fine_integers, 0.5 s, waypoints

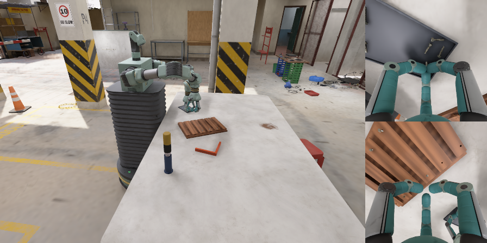R 487 -132 101, 2 -11 -99, -67 74 -9, 13, tips 0 -15 133, 12 7 132, -13 7 132. L 417 82 4, 0 -1 -100, 99 14 0, 1, tips 0 9 132, 7 -4 131, -7 -4 131. Base. Camera 585 -1430 702, -13 88 -47, 99 14 0
48703,-13183,10098,11099,-29082,1666,1323,0,-1481,13270,1247,732,13235,-1251,749,13224,41695,8224,412,20568,23661,-34,117,0,931,13192,716,-438,13148,-688,-419,13099,0,0,0

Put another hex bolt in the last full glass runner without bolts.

48710,-13192,10118,11097,-29088,1672,1325,0,-1469,13274,1219,708,13265,-1254,744,13220,41685,8236,1287,20570,23662,-33,0,0,647,13019,333,-253,12888,-414,-308,12905,4,-9,0
